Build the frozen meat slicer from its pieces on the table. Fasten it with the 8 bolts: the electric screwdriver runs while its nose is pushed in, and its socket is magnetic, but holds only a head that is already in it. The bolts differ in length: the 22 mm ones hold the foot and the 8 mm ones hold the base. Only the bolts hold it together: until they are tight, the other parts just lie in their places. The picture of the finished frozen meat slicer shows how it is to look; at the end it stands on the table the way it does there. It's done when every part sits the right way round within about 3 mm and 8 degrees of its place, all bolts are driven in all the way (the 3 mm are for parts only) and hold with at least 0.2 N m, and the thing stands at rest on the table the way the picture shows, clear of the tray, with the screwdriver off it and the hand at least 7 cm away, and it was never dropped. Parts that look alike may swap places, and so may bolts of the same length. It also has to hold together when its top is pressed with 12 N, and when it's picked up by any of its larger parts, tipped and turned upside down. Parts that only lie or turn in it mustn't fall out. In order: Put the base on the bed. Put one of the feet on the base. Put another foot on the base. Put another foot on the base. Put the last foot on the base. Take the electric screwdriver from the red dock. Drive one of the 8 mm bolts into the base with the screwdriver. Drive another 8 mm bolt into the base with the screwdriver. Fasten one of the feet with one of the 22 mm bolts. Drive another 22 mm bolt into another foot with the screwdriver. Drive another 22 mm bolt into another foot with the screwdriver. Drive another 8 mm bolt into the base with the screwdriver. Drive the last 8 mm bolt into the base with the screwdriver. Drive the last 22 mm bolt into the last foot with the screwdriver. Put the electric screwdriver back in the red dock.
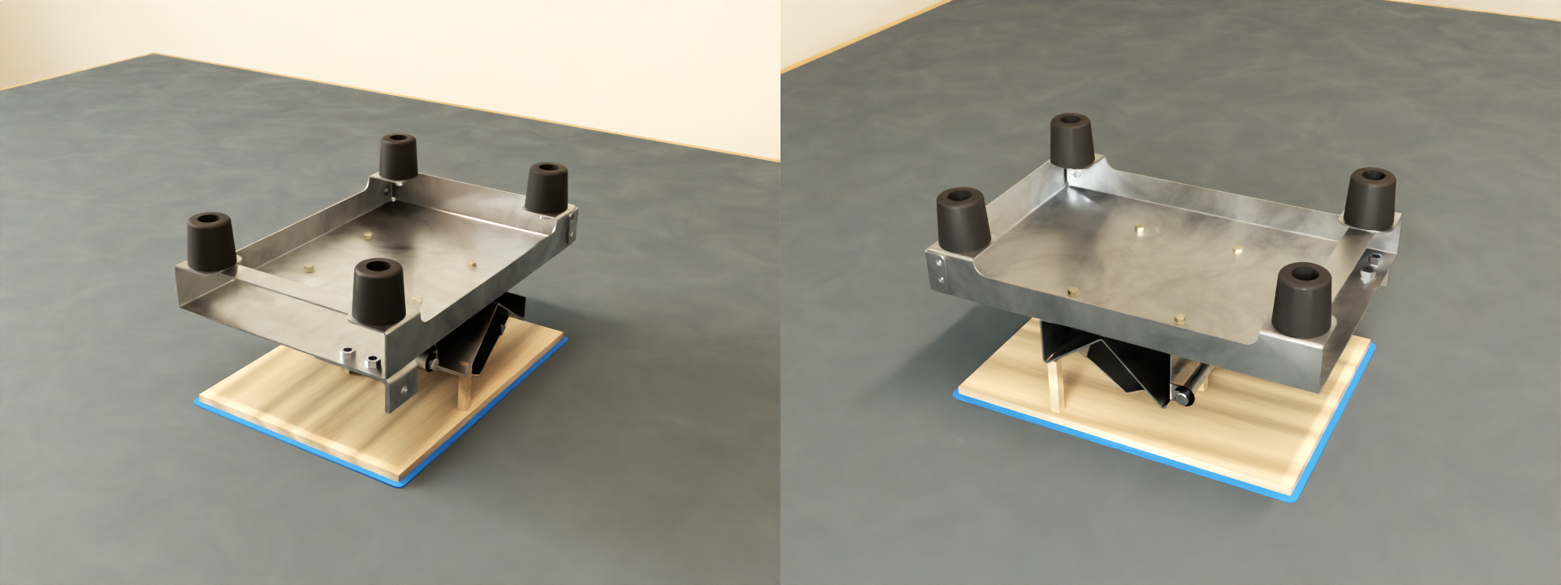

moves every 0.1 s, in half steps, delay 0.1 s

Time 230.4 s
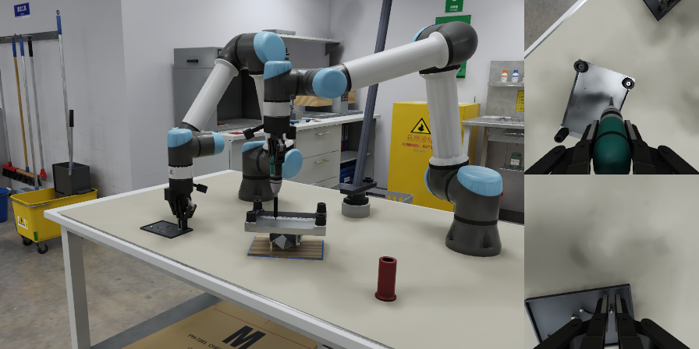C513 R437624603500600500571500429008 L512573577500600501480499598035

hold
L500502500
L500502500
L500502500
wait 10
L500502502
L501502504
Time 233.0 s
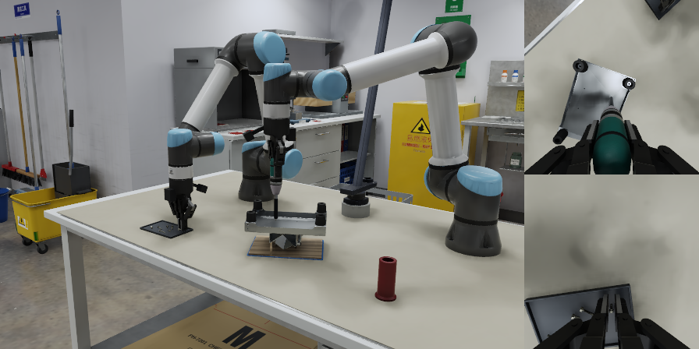C513 R437624603500600500571500429008 L511574577500600501479499598035

L501498504
L503498504
L503498504
L502498502
L502498498
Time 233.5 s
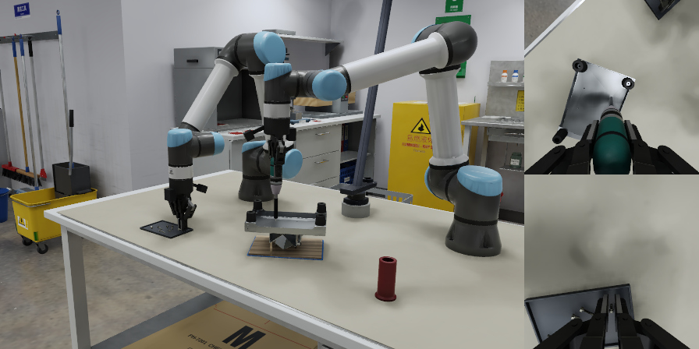C513 R437624603500600500571500429008 L512574578500600500480500598035

L499500496
hold
L500500500
hold
hold
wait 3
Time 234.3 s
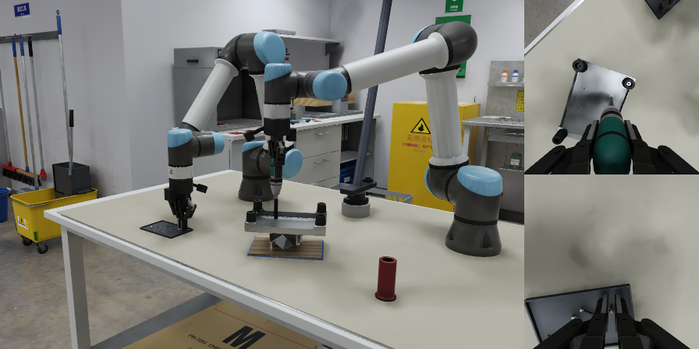C513 R437624603500600500571500429008 L512575577500600501480499598035

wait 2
R500504500500500500495 L500500500
L498504500
L498508500
R500500500 L500510500
R500496500 L502512500
L502510500
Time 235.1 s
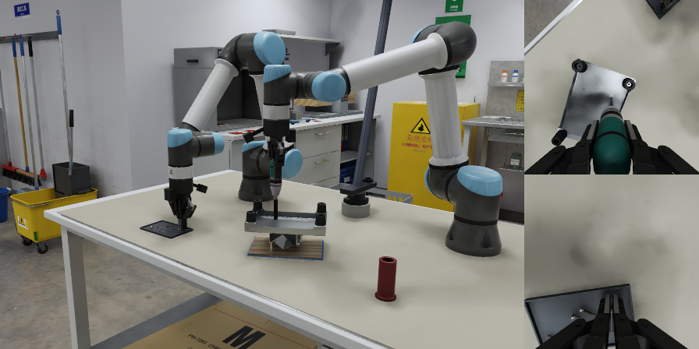C513 R438624603500600500571500429001 L512576577500600501480499598035

R500488498498498500500
R502478498494494501500
R506468497490488501500 L500508500
R510466499484482500500
R512468498480478501500
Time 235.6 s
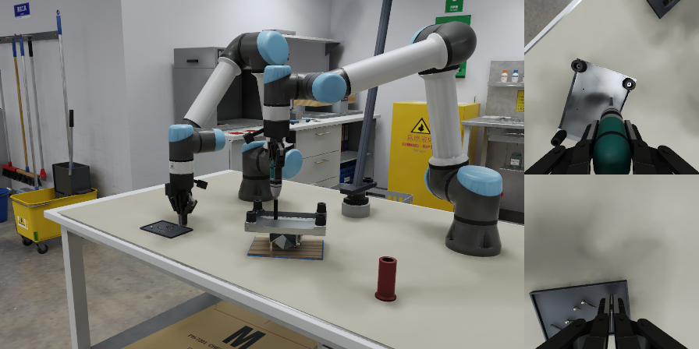C513 R438619602499600494575497434001 L512576577500600501480499598035

R516468498476474501500 L500508500
R520468497476474501500
R520468497474474502500 L500508500
R522470497474474502500
R524472497474472502500 L500508500
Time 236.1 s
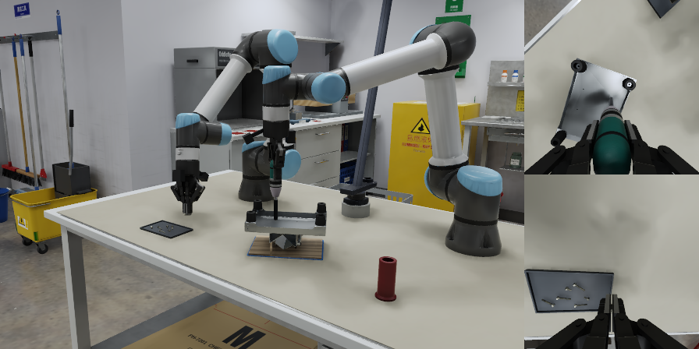C513 R443611602501597474587487453001 L511576577500600501480499598035

R528474496476472501500 L502510500
R528476498476474501500
R530476496474474502500
R530476496474472502500
R532478497476472499500 L500508500
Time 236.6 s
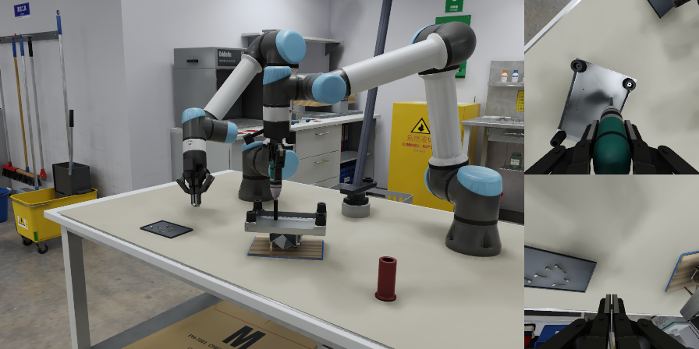C513 R450603601508588453596481481001 L512576577500600501480499598035

R532482499476474499500
R534484497474474502500 L500510500
R534482495474472502500
R534482497476472501500
R536486497476474501500 L502508500
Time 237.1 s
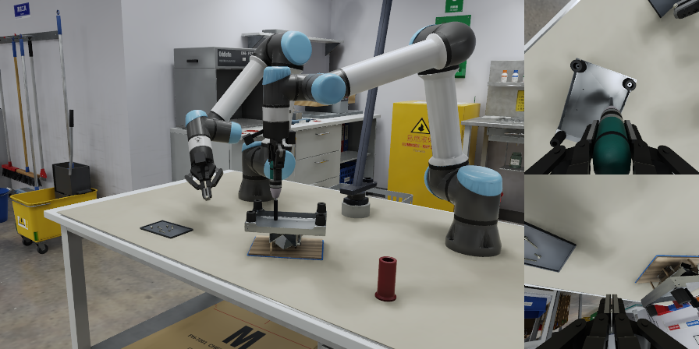C513 R460597600522574436598483513001 L511577577500600501480499598035

R536486497476474501500
R538486497474472500500
R536486499474472500500
R536486499476472501500
R534486497478474501500
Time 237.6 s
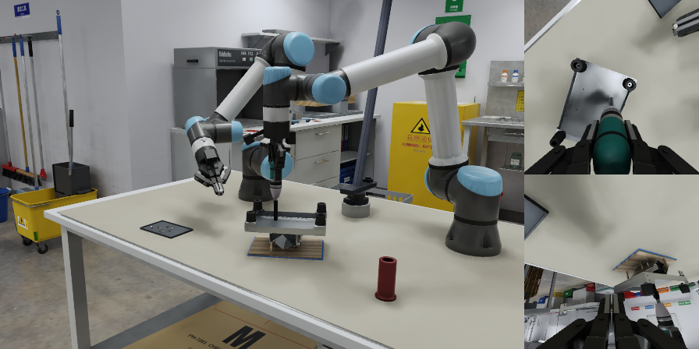C513 R470593599538558428591491541001 L512577577500600501479499598035

R530486498478476501500
R524488499482480501500
R518490499488486500500
R510494501494492501500
R504498499498496500500
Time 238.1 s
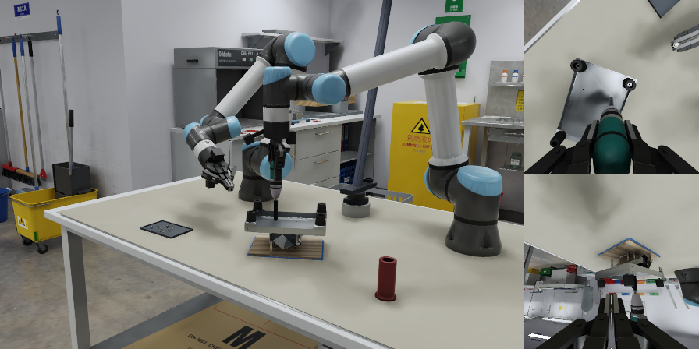C513 R477590599550547427583500556001 L512577577500600501479499598035

hold
hold
hold
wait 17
L500502500
L500494500
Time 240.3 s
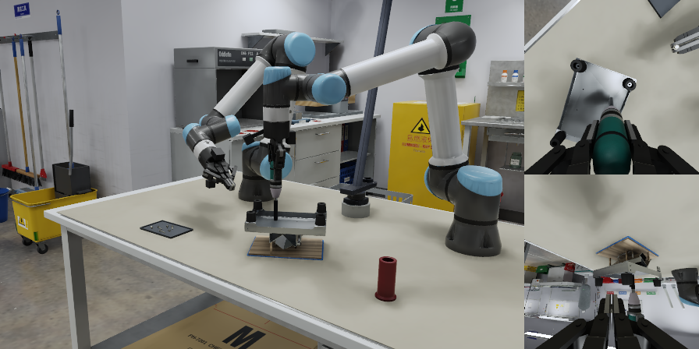C513 R477590599551546428582500557001 L512576577500600501479499598035

L496476501502496500500
L492458503502490502500
L483436507506482501500
L475432508508474503500
L467432511510468503500
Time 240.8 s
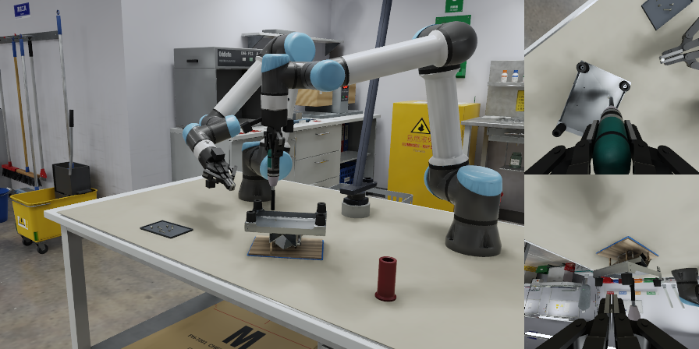C513 R477590599551547428582500557001 L508565578498600505467495594035

L460432514512466502500
L452436517512464502500
L442440520513464504500
L437456523511466505500
L435474523511466505500
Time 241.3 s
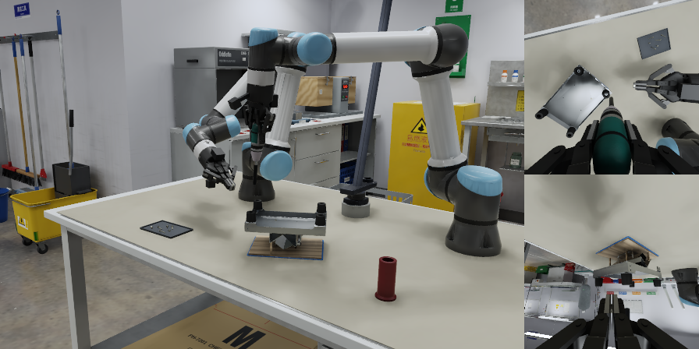C513 R477590599551547428582500557001 L494549583493599513438485577035

L441494523511470505500
L452508519508476503500
L470514514507486503500
L485512508503494504500
L494506503500498502500
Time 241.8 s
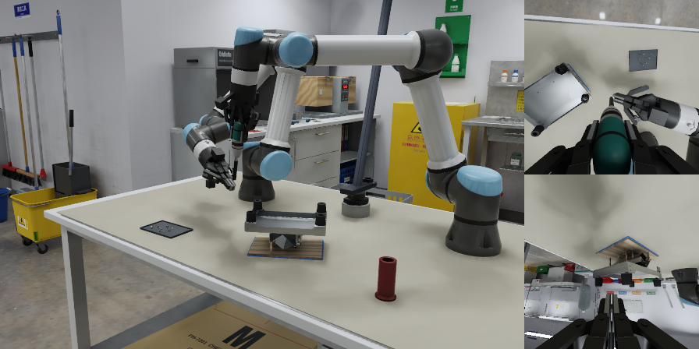C513 R477590599551547427582500557001 L483550588488598518426479563035

hold
hold
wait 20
L500502502
L501506506
L501508506
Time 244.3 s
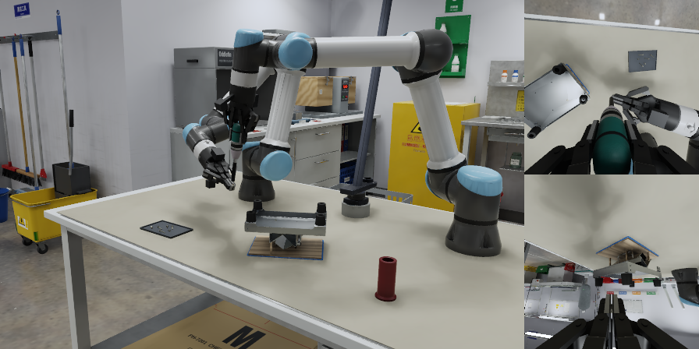C513 R477590599551547428582500557001 L483551589487598518426479563035

R500498500 L501506506
L501506504
L501504504500498500500
L500504502502488498500
L500502502503478495500
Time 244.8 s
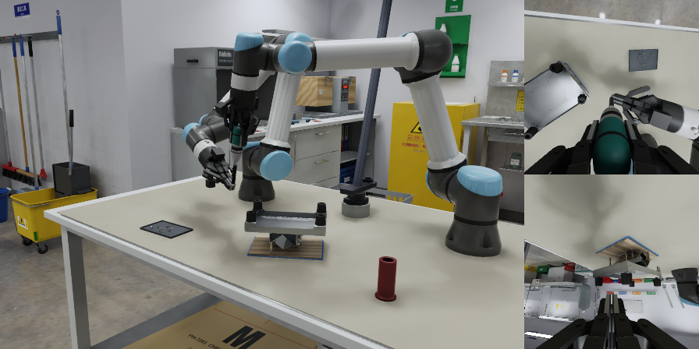C513 R477590599551547428582500557001 L483553590487598518423479560035

L500502500503472495500
L502500498503470495500
L500500498503470493500
L498500498505468493500
L498502500505464493500
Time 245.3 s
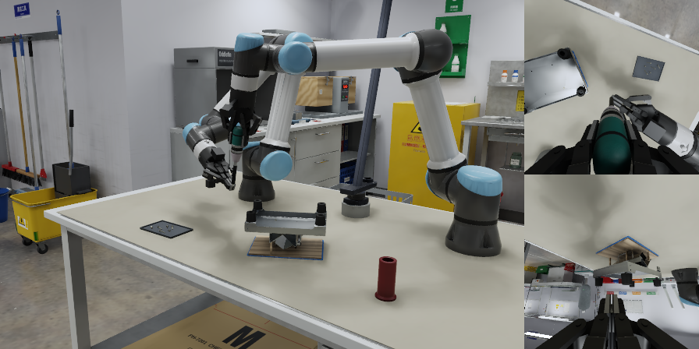C513 R477590599551547428582500557001 L483554589488598518408482535035

L500502502503462493500
L501502504503460493500
L502504502503466495500
L502502500502500500500
L500502498497536507500
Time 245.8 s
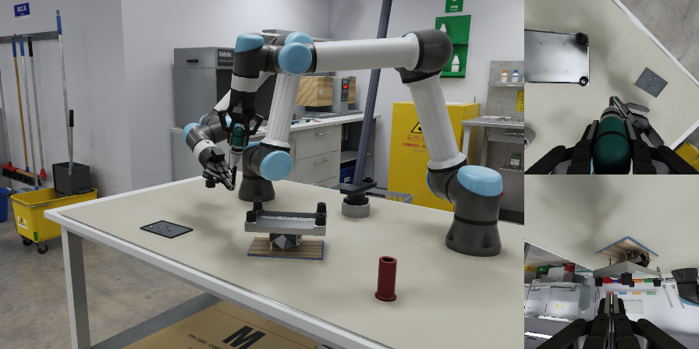C513 R477590599551547428582500557001 L483554590487598518402485511035

L498502500493554509500
L498500500491558509500
L498500502491558509500
L498500502492558511500
L500500502493558511500
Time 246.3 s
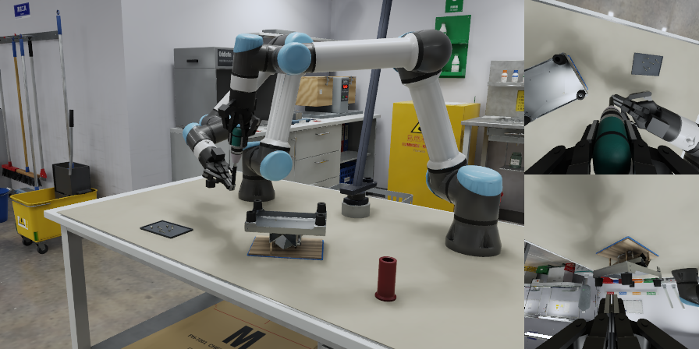C513 R477590599551547428582500557001 L483554590488598518419480555035

L500500500493558511500
L500500500493558511500
L498500502493558511500
L498500502493556511500
L498502502493552511500
